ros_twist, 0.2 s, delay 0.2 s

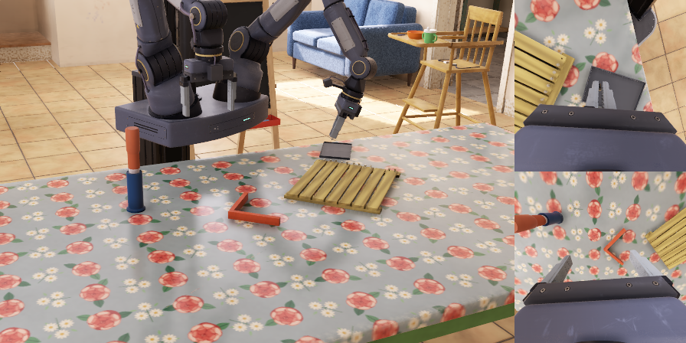R 433 -371 1023, 0 0 -100, 34 94 0, 110. L 438 183 833, -26 -22 -94, -67 74 1, 6. Base. Camera 1514 -1470 1446, -60 72 -36, 76 65 2

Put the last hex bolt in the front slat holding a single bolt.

right_twist: {linear: {x: 0.001, y: -0.003, z: -0.001}, angular: {x: 0.00, y: 0.00, z: 0.00}}
right_gripper: {position: 0.110}
left_twist: {linear: {x: 0.026, y: -0.162, z: -0.022}, angular: {x: 0.86, y: -0.82, z: 0.16}}
left_gripper: {position: 0.000}
cmd_vel: {linear: {x: 0.000, y: 0.000}, angular: {z: 0.00}}
